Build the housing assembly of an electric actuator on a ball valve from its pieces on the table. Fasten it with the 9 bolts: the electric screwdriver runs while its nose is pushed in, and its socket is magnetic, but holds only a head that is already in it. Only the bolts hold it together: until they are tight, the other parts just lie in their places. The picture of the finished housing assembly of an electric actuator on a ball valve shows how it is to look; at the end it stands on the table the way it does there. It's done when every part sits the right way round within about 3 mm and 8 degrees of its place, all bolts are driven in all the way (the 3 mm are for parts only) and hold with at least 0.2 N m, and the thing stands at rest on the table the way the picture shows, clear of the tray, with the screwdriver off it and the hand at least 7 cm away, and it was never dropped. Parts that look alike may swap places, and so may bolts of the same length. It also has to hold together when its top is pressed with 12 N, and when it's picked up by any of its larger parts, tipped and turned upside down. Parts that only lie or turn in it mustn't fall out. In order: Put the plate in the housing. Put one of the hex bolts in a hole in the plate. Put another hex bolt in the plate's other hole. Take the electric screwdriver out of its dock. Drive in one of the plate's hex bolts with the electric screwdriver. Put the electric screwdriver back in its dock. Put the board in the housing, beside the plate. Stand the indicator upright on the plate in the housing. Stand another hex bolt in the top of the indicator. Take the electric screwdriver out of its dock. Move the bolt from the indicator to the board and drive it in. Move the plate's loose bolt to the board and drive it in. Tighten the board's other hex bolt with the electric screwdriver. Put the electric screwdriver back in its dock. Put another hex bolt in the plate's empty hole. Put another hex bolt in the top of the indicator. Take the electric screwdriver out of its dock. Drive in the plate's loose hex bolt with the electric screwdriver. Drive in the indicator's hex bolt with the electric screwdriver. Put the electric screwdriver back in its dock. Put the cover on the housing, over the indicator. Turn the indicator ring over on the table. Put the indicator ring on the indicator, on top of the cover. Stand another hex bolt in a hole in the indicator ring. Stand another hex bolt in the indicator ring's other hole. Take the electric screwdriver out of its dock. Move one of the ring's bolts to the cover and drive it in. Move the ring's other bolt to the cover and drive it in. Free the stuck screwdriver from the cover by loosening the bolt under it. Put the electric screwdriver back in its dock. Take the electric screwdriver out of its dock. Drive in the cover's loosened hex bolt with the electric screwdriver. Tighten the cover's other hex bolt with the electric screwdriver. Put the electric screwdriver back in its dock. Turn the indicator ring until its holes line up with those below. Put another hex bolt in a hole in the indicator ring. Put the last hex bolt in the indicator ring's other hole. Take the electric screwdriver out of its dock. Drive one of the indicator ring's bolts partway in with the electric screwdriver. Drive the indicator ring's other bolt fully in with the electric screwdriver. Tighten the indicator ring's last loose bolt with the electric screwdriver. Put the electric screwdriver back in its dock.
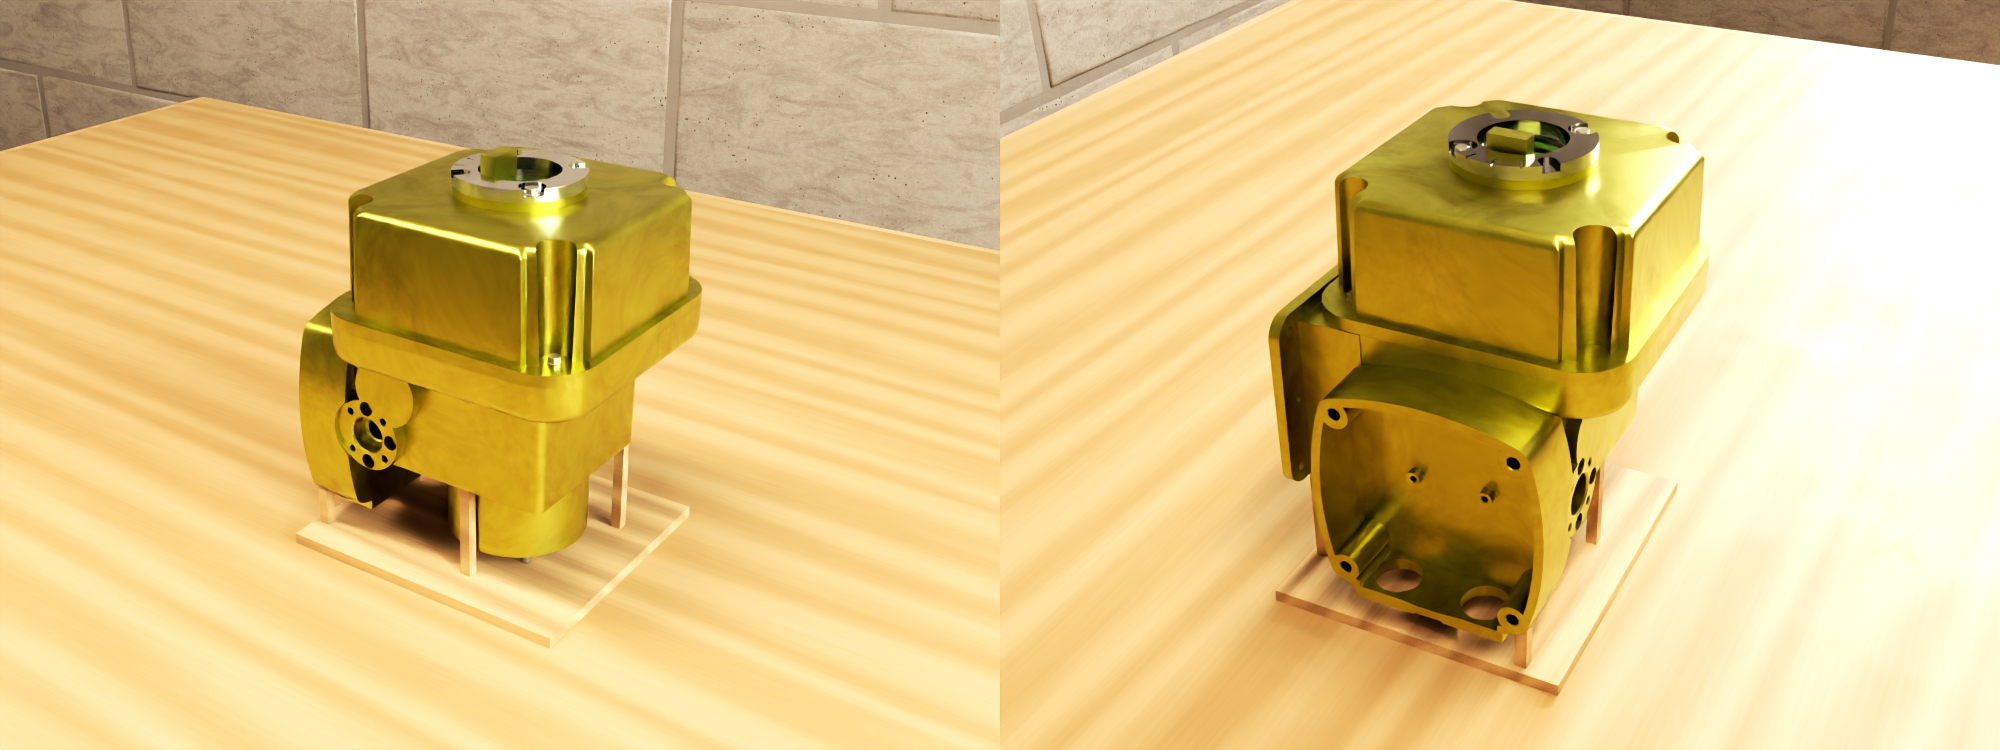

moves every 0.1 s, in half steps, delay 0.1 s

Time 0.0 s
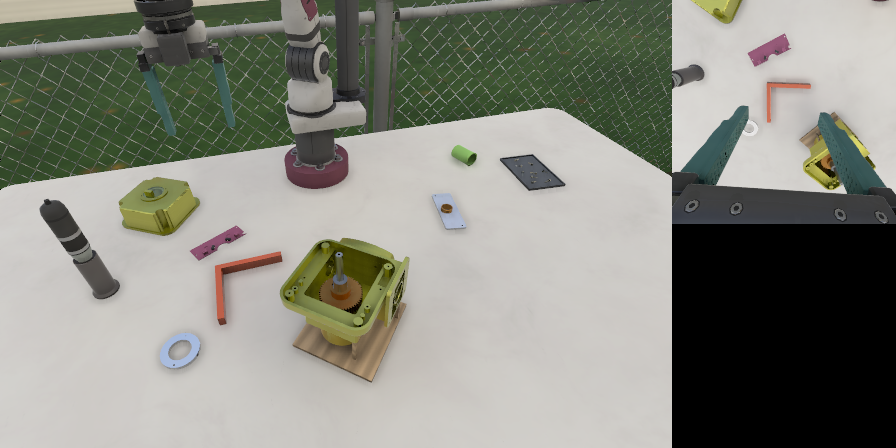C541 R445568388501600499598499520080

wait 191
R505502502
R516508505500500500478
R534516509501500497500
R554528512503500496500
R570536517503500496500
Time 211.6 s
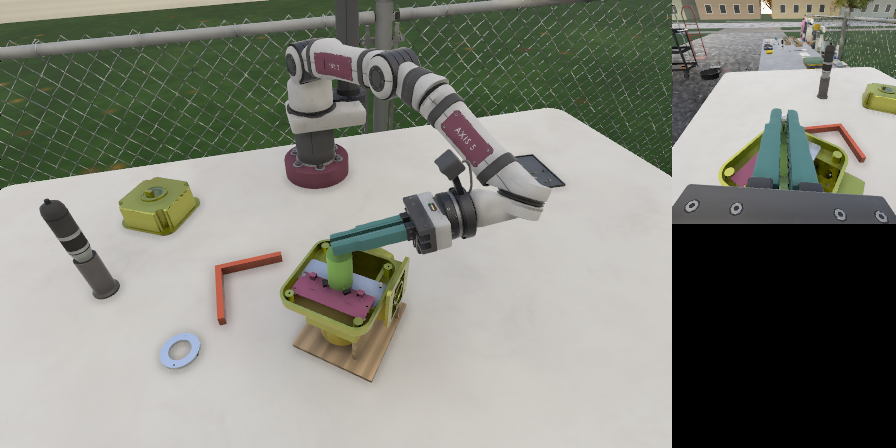C541 R495588341402519489490510599006

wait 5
R500498500
R500496500
R500496500
hold
hold
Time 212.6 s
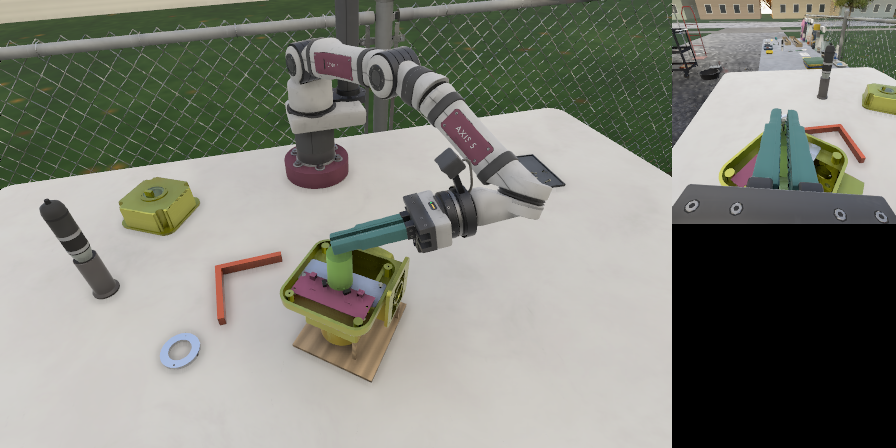C541 R495587341402519489490510599006

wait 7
R500502500
R501504502
R501506502
R500506500
R500506500
R500508500502500499500
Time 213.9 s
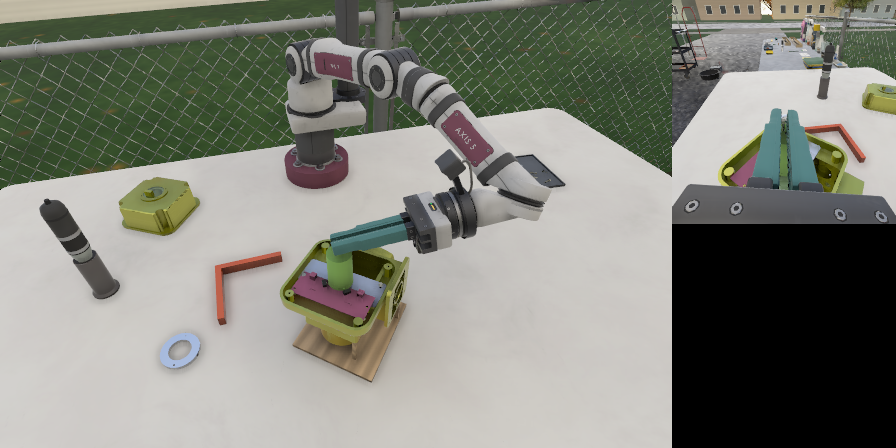C541 R496588341402518489490510599006

R500510500
R500500500500500500500
hold
hold
hold
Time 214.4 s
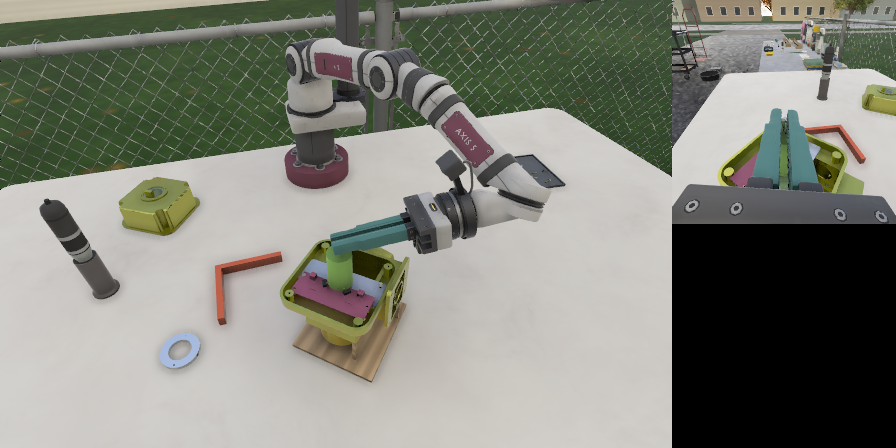C541 R496588341402518489490510599006

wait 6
R500498500
R500496500
R500496500
R500496500
hold
hold
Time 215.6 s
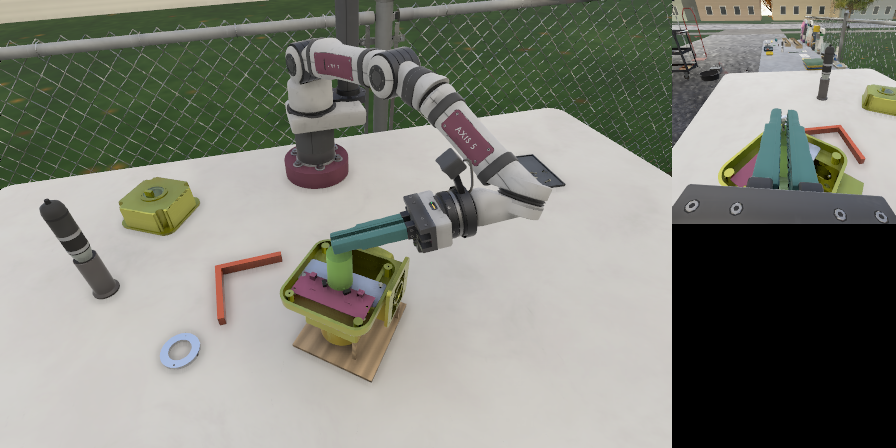C541 R496587341402518489490510599006

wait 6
R500502500
R501504502
R502506504
R499508503
R499506503
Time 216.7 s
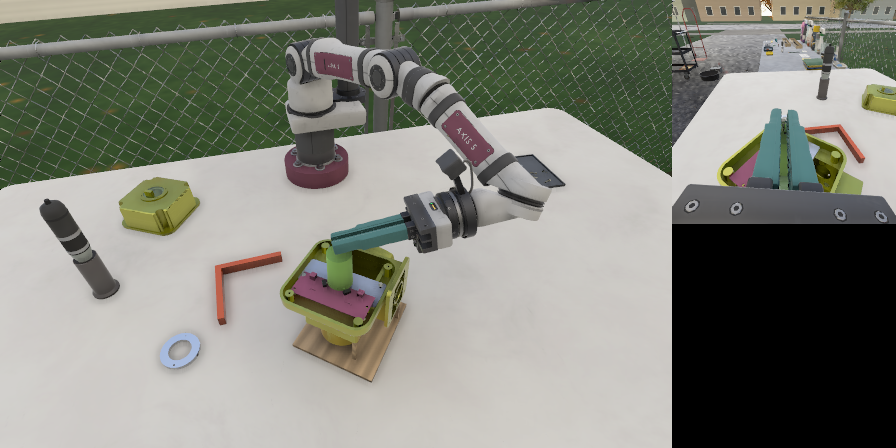C541 R496588341402517488490510599006

R500508500
hold
R500500500500500500500
hold
hold
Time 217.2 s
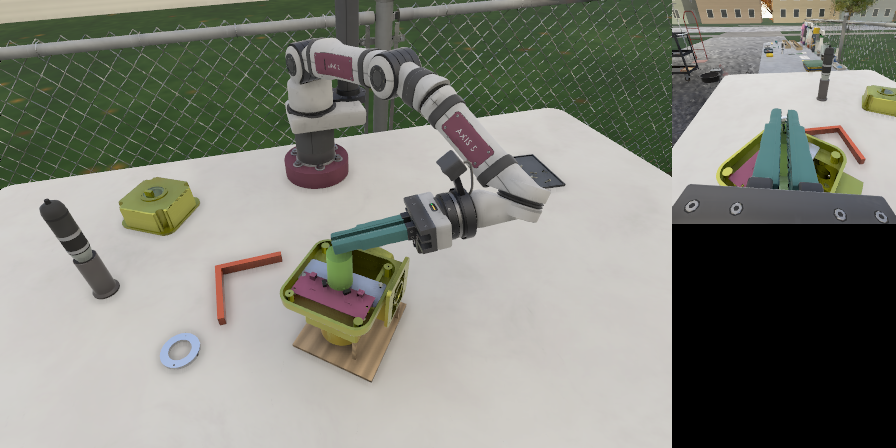C541 R496588341402517488490510599006

hold
hold
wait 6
R498498501
R500496500
hold
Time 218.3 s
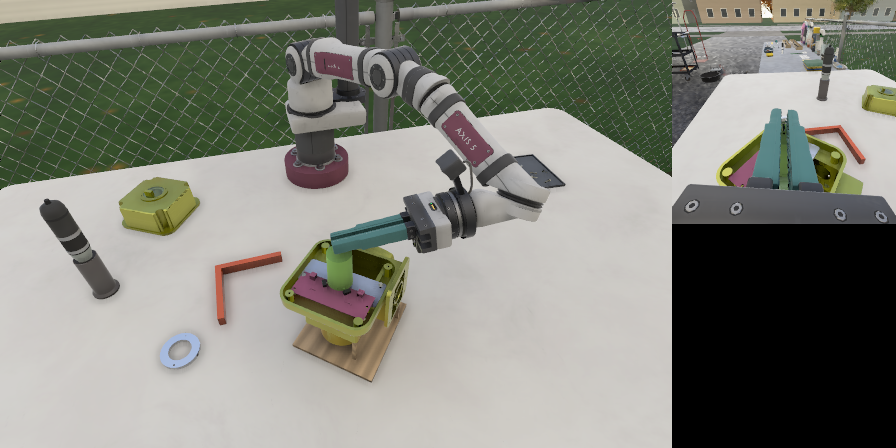C541 R496588341402517488490510599006

hold
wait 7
R498504501
R498506501
R498506501
R498506501
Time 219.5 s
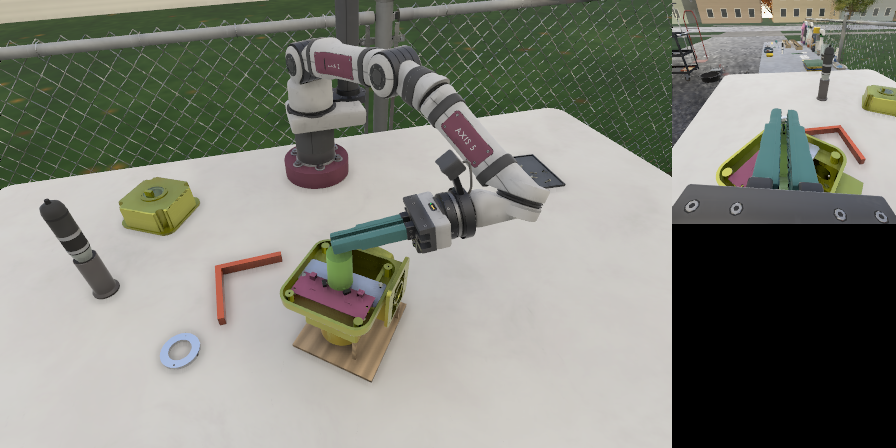C541 R495588341402517488490510599006

hold
R497508499
R499510498
R500500500500500500500
hold
